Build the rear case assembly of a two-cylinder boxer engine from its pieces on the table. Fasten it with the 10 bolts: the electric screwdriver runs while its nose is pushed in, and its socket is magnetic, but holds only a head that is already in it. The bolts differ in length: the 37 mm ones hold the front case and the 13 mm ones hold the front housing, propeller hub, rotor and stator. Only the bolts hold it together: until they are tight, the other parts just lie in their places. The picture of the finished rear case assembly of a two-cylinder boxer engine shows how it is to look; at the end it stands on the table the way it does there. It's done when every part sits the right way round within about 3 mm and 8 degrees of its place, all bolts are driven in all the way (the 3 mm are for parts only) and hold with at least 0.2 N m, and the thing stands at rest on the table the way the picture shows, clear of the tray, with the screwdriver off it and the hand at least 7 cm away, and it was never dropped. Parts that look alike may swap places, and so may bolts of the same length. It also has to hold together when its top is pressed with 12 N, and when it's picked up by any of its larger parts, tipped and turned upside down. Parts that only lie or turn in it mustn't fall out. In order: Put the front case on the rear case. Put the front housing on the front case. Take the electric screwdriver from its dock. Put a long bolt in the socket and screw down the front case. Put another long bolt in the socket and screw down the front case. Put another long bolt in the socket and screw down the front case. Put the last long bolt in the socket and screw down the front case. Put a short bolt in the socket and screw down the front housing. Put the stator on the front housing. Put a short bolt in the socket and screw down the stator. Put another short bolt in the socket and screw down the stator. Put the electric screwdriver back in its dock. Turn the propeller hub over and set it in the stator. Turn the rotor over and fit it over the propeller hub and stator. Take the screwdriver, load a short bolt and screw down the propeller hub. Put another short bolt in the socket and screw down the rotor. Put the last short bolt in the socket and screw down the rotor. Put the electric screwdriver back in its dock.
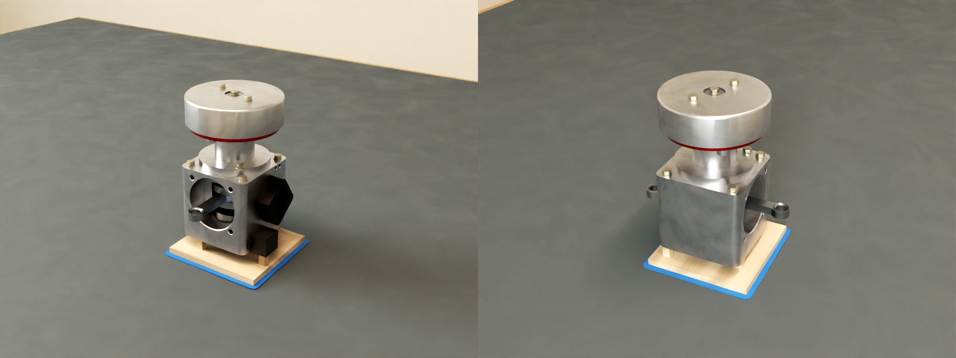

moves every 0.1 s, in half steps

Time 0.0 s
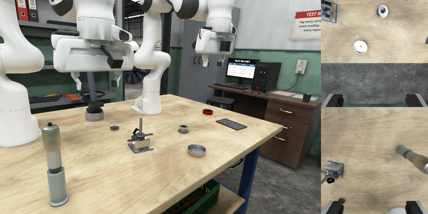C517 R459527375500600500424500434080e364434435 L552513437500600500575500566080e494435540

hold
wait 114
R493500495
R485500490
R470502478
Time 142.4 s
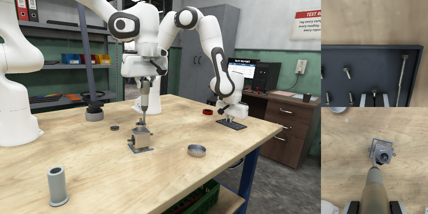C517 R486537435500600500424500435038e377438430 L608598515499600500444500583002e538457524

hold
hold
hold
hold
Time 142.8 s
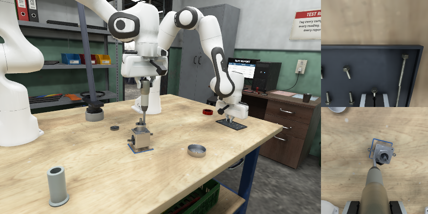C517 R486537435500600500424500435038e377438430 L608598515499600500444500583002e538457524

hold
hold
hold
hold
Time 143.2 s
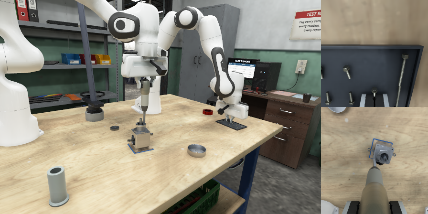C517 R486537435500600500424500435038e377438430 L608598515499600500444500583002e538457524

hold
hold
hold
hold
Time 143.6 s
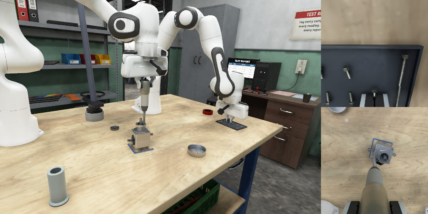C517 R486537435500600500424500435038e377438430 L608598515499600500444500583002e538457524

hold
hold
hold
L500496500
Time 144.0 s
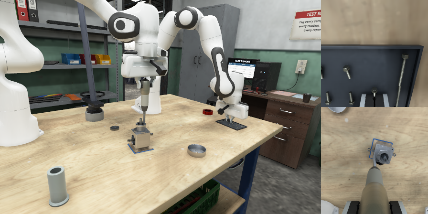C517 R486537435500600500424500435038e377438430 L608598515499600500444500583002e538457524

L498490501
L494478497498500501500
L485466493494500506500
R498508501 L468454483491500512500
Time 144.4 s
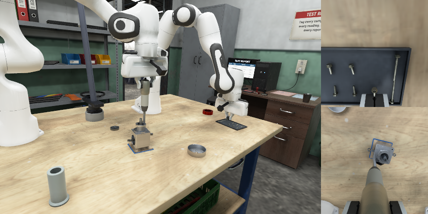C517 R486537435500600500424500435038e377438430 L605592514497600497444501583002e535454526

L452446479486498519500
R500508500 L434448470481498524500
R500508500 L423452467478496526500
L413460461477498529500
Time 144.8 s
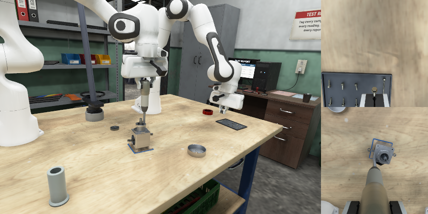C517 R486537435500600500424500435038e377438430 L591582507482597483442503581002e526446533

L410462460478498530500
R499508498 L411466462476498531500
L411468462476498531500
L411470462476498531500
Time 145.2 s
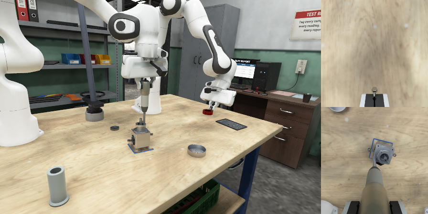C517 R486537435499600501425500434038e377438430 L572575499463587468440504580002e518441538

L409472459478498530500
L409472459476498531500
L406474458476498531500
L407474460476498531500
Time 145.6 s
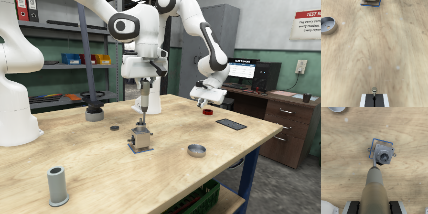C517 R486537435499600501424500434038e377438430 L553569490447571454438504578002e512438540

L411474458478498530500
L412478457478498530500
L414480456478498530500
L411482455476498531500
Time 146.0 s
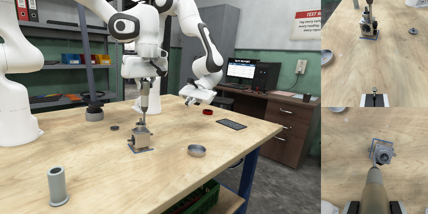C517 R486537435499600501424500434038e377438430 L534565481435551443436503577002e510438540

L410482452476498531500
L410484452478498530500
L412484452478500530500
L413486454478500530500
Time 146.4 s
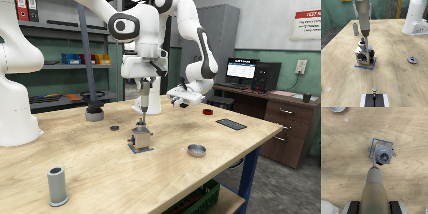C517 R486537435499600501424500434038e377438430 L516561471427526437435501576002e511439536

L417486457479500528500
L429488462483498523500
L445490466487498518500
L462494477492500511500
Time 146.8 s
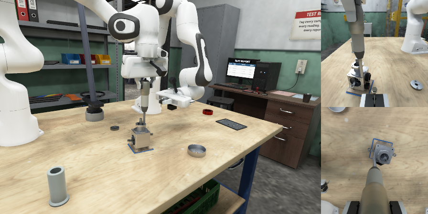C517 R486537435499600501424500434038e377438430 L502559463425508435435500576002e514442529

L479498486497500506500
L492500493
L496500497
hold
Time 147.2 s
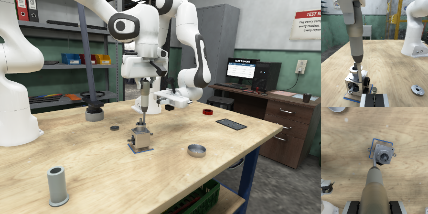C517 R486537435500600501424500434038e377438430 L500558462425506435434499575002e515442528

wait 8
R500504500
R500498500
R497486499
R497474499
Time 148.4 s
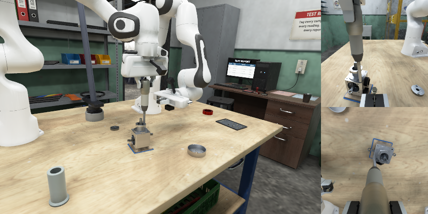C517 R486536435500600501424500434038e376437431 L500558462425506435434499575002e515442528

R500456500 L499500498
R501440502 L495498496
R502434508 L490498490
R503434519 L483498486
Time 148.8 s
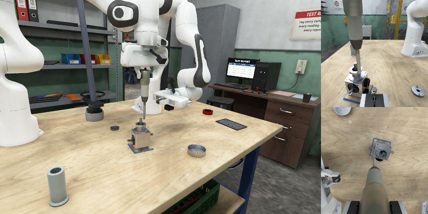C517 R486526435500600500424500435038e372436435 L499558461425506434434499575002e514442528

R507438533 L476500481
R506444549 L471500477
R508452557 L470500475
R509460554 L474500478
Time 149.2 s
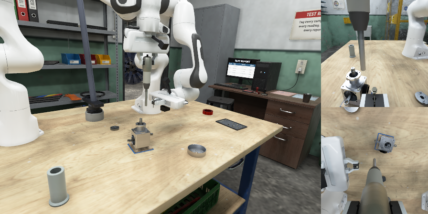C517 R487514445500600500424500435038e370436439 L493558456424506435435499576002e512442526

R507472542 L481500483
R505482529 L489500488
R502490517 L494500494
hold
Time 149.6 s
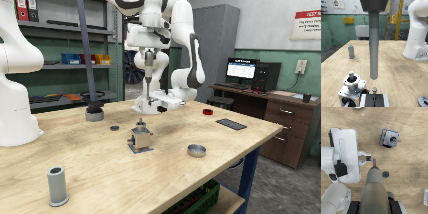C517 R488510451500600500424500435038e371436439 L490558453425506435434499576002e512442524

hold
L500498500
hold
hold
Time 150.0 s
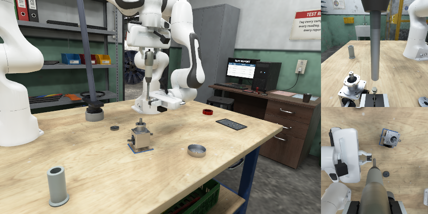C517 R488510451500600500424500435038e371436439 L490558453425506435434499575002e511442525

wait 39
L500500500500500500507
L499500498
L496500497
L493500495
L491500491
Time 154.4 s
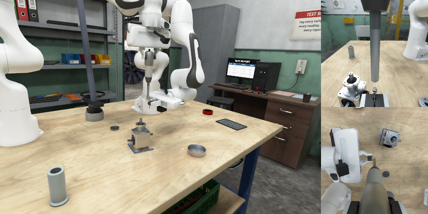C517 R488510451500600500424500435038e371436439 L490558453425506435434499575002e511442524

L491500491
L493498495
L496496497
L497494499
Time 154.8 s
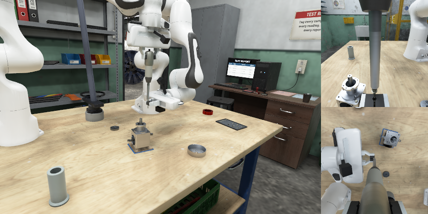C517 R488510451500600500424500435038e371436439 L488558452425506434434499575002e510442524

L497494499
hold
L502496499
hold
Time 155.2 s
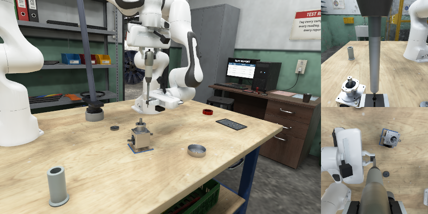C517 R488510451500600500424500435038e371436439 L488557451425506435434499575002e509442525

hold
L501500502
hold
L498498501
L497498499
